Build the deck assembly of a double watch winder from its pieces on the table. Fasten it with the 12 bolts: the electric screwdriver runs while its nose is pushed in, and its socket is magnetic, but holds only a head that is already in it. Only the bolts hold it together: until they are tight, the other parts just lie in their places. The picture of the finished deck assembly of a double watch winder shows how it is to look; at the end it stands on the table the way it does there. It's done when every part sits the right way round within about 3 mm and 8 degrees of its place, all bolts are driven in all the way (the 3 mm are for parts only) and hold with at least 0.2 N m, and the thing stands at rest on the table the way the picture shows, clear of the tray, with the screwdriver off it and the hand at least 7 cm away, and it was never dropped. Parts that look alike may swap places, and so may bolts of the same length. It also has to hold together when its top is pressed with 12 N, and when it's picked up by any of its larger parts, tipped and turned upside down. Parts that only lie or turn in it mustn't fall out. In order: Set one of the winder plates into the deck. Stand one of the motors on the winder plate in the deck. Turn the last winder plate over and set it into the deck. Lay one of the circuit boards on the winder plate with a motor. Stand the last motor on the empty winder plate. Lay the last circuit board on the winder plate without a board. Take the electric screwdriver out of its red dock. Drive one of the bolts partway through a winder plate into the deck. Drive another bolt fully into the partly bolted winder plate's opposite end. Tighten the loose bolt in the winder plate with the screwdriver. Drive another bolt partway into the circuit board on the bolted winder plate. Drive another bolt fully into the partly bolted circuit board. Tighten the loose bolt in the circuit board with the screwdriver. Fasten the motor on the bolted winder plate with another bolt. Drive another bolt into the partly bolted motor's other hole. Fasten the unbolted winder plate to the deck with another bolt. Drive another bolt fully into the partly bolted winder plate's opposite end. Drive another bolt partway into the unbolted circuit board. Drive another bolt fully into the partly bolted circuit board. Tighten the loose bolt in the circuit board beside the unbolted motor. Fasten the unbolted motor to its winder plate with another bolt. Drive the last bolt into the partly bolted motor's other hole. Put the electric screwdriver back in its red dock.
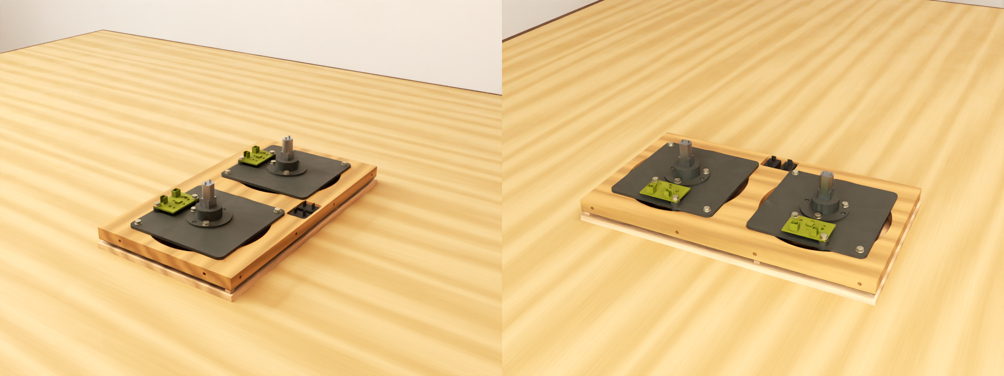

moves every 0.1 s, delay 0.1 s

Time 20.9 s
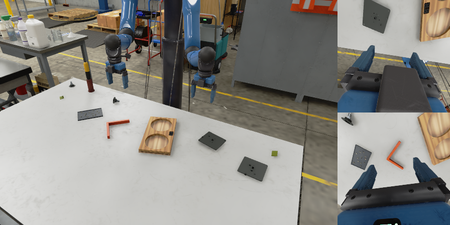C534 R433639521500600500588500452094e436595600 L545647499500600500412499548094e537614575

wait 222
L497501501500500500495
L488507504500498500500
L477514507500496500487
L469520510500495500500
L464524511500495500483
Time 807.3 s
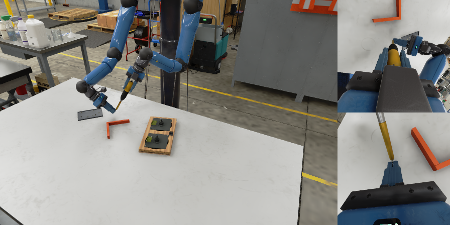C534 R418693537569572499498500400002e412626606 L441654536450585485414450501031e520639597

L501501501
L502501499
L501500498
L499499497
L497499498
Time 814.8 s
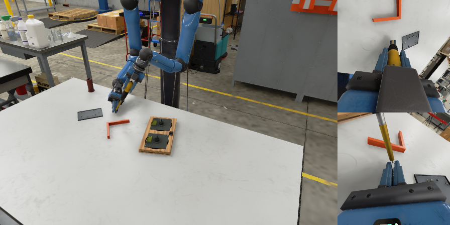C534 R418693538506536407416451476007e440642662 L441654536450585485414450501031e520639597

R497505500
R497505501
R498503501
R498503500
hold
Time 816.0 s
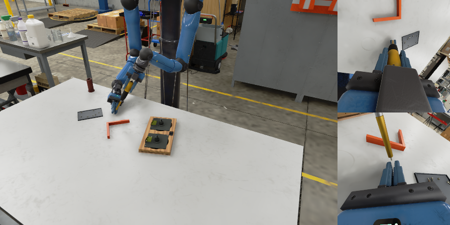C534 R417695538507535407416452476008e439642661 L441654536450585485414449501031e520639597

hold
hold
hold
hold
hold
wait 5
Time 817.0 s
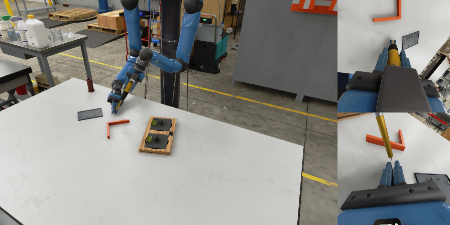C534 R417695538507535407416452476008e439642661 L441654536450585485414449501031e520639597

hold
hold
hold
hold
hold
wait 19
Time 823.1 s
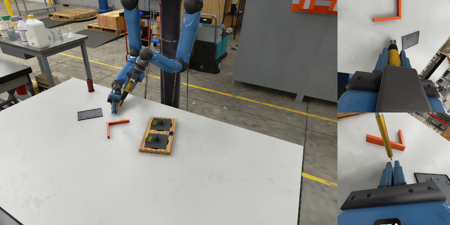C534 R416695539507536407416452476007e440642662 L442653536450585485414450501031e520639597

R497483516 L513481490499502498500
R500473506 L517487477499504495500
R509473494502499499500 L521492466499505492500
R518480484504497498500 L524495459498506491500
R526490475506496496500 L525497456497506491500
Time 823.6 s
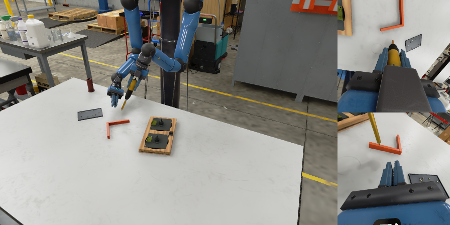C534 R420683540509538408416453472007e441641667 L452647523458590487409459509031e516636586

R533497469508496495500 L524497457498506491500
R537500467508495495500 L524496458498506490500
R536500467508495495500 L524496458497506490500
R535501468509495494500 L525496458497506491500
R536502469509495494500 L525496457498506491500
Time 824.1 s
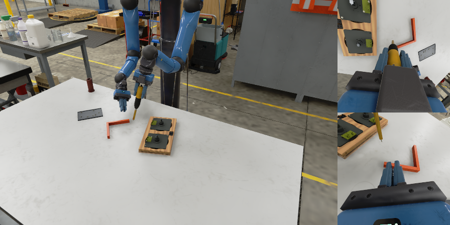C534 R437683524519549415415465460007e436643654 L464646501473595488405476521031e513629572

R536502469509495495500 L525497457498506491500
R536501469508494495500 L524497458498506491500
R536500469508494494500 L522497462498505491500
R536501469509495494500 L518496467497505492500
R535500469509495495500 L514497476498504494500
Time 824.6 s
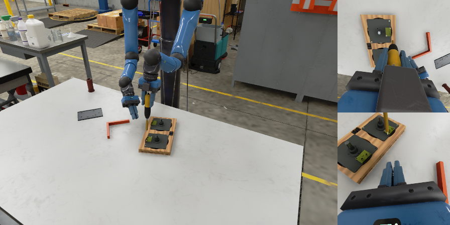C534 R457684506533560427417482448007e436640631 L477645478488598487406493532031e512618556

R534499470508495495500 L509497484499502496500
R533499472508495495500 L506498489499501498500
R532499474508495495500 L504499492499501499500
R523502481505497497500 L503501495499501499500
R512507490503498499500 L502502498
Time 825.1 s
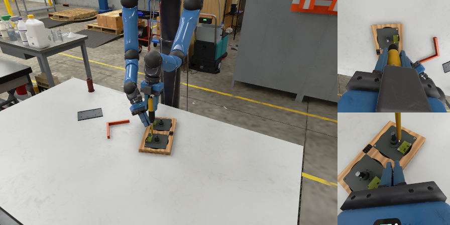C534 R475685490545566440421498439007e441629605 L481645470493599486407499536031e512612550

R505506497501499499500 L500502500
R501501500 L499502501
L500501501
L500501501
hold
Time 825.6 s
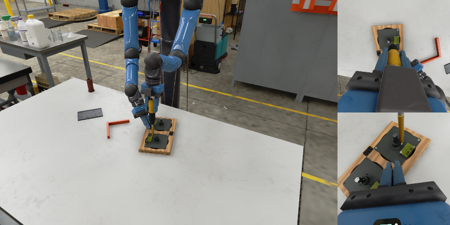C534 R477687488546567441422500438007e442625599 L481647470494599485407499536031e512612550

R500500500
L500498500500500499500
L500498501
L500498501
hold
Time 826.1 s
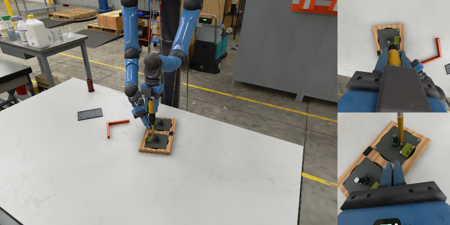C534 R477687488546567441422500438007e442625599 L481647470494599486407500536031e512612550

hold
hold
hold
hold
hold
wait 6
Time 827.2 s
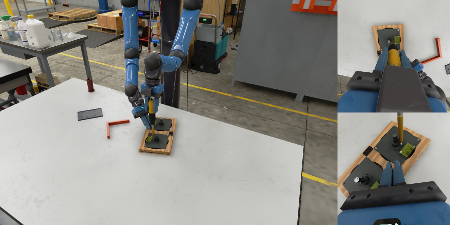C534 R477687488546567441422500438007e442625599 L481647470494599486407500536031e512612550

hold
hold
hold
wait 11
L501500501
L501503501
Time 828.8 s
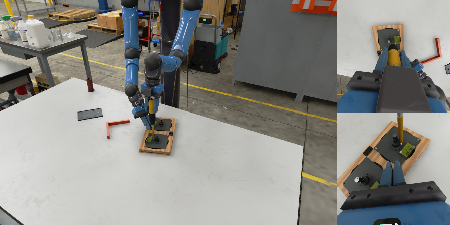C534 R477687488546567441422500438007e442625599 L481647470494599486407500536031e512612550

L501504501
L501503501
L500501501
L500501500
hold
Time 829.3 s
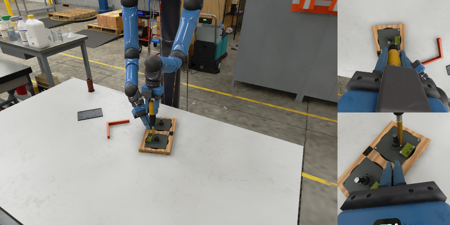C534 R477687488546567441422500438007e442625599 L482650470494599486407500536031e512613551

L500500500
L500500501
hold
L500500501
L500501501
hold
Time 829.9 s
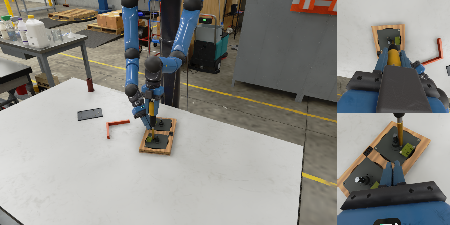C534 R477687488546567441422500438007e442625599 L482650470494599485407500536031e513613551

hold
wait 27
L500501501
L500500502
hold
L499499502
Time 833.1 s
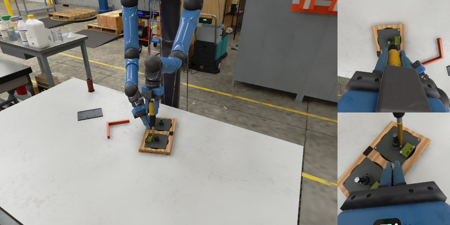C534 R477687488546567441422500438007e442625599 L482650470494599485407500536031e513613552

hold
hold
L501498500
L501499499
hold
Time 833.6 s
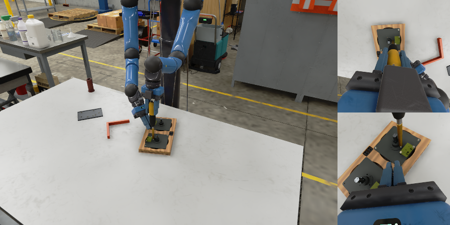C534 R477687488546567441422500438007e442625599 L482650470494599485407500536031e513614552

hold
hold
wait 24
L500499501
L500500501
L500501501
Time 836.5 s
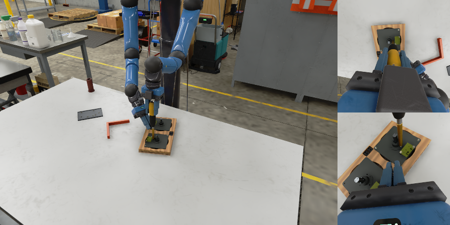C534 R477687488546567441422500438007e442625599 L482651470494599485407500536031e513613551

L500501500
hold
L500500501
hold
L501500501
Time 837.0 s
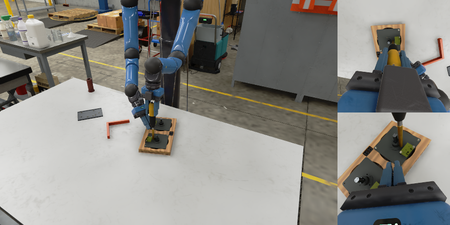C534 R477687488546567441422500438007e442625599 L482651470494599485407500536031e513613551

hold
hold
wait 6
L500500500
hold
hold
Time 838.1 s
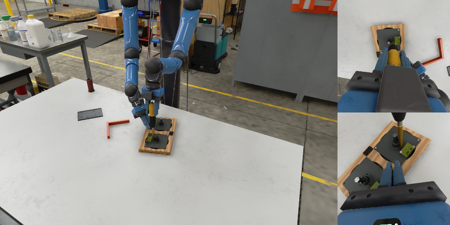C534 R477687488546567441422500438007e442625599 L482651470494599485407500536031e513614552

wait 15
R500503500 L500501501
R500509500 L501502501
R500511499 L501504501
R500508499 L501505500
R500505499 L500505500
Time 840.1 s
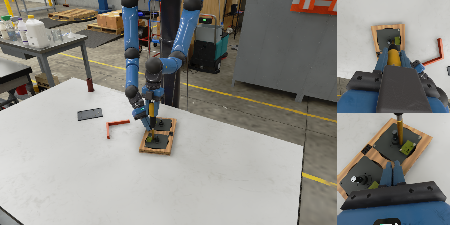C534 R477690488546567441422500438007e442623597 L482652470494599485407500536031e513614552

R500505499
hold
R500505501
hold
L501505500
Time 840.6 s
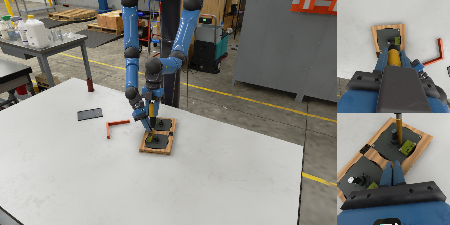C534 R477691488546566441422500438007e442622596 L482652470494599485407500536031e513614552

hold
hold
hold
hold
hold
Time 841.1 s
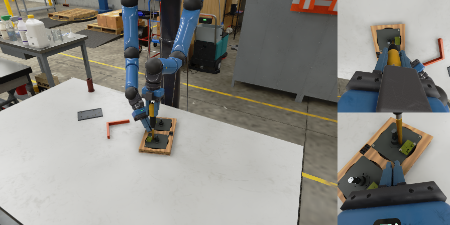C534 R477691488546566441422500438007e442622596 L482652471494599484407500536031e513614552

hold
hold
L501504499
hold
hold
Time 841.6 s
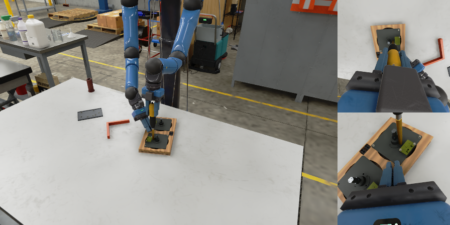C534 R477691488546566441422500438007e442622596 L482652470494599485407500536031e513614552

L501505500
hold
L500504500
hold
hold
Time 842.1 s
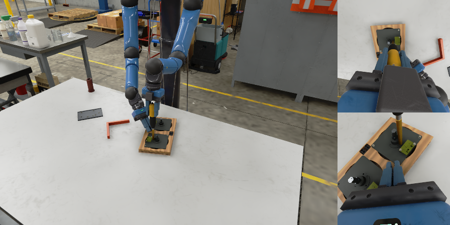C534 R477691488546566441422500438007e442622596 L482653470494599485407500536031e513614552

L500505499
hold
L501504500
hold
hold
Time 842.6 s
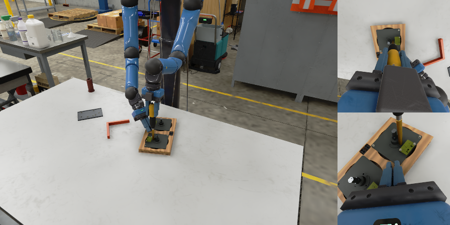C534 R477691488546566441422500438008e442622596 L482653470494599485407500536031e513614552

hold
hold
hold
hold
hold
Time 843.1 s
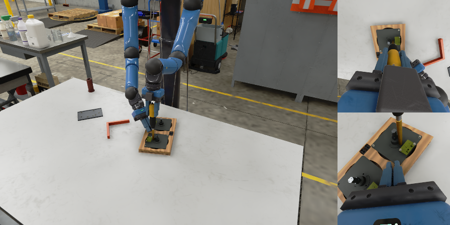C534 R477691488546566441422500438008e442623596 L482653470494599485407500536031e513614552

L501505500
hold
hold
hold
hold
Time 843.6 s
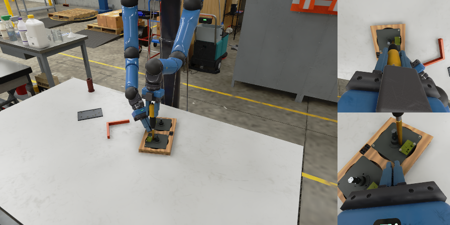C534 R477691488546566441422500438007e442622596 L482653470494599484407500536031e513614552

hold
hold
hold
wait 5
L501503500
L500502500
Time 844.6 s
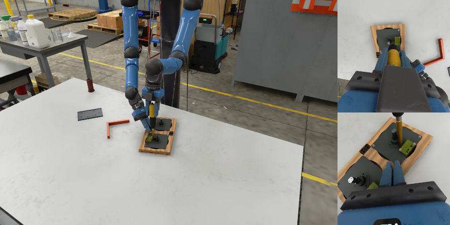C534 R477691488546566441422500438008e442622596 L482653470494599484407500536031e513614552

L500501499
L500500499
L501500499
hold
hold
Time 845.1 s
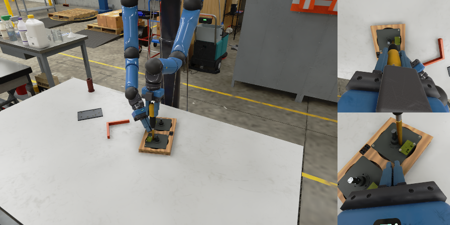C534 R477691488546566441422500438007e442623596 L482652470494599485407499536031e513614552

hold
hold
hold
hold
hold
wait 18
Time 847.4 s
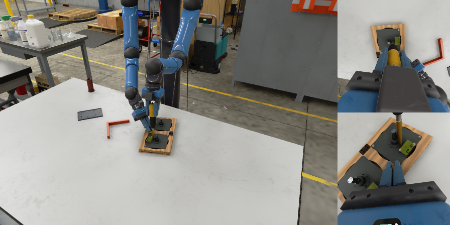C534 R477691488546566441422500438007e442623596 L482652470494599485407499536031e513614552

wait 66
L500498500
L500493500
L500484499
L500473499
L500471500
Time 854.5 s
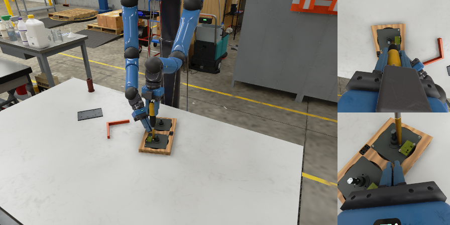C534 R477691487546566441422500438007e442623596 L482648470494599486407500536031e512612550

L500475500
R500501502 L500483499
R498490502502500501500 L500492499
R491483506504500502500
R477488517509501504500
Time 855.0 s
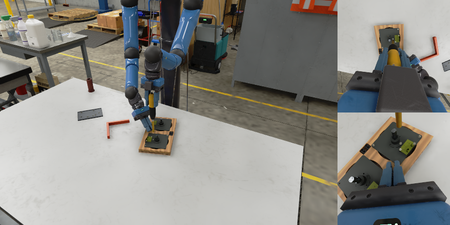C534 R477689488546567442422500438007e442624598 L482639470494599486407500536031e512610549

R465498527513502506500
R459502529515503506500
R458504529516503506500
R456504529516503507500
R456503528516504507500
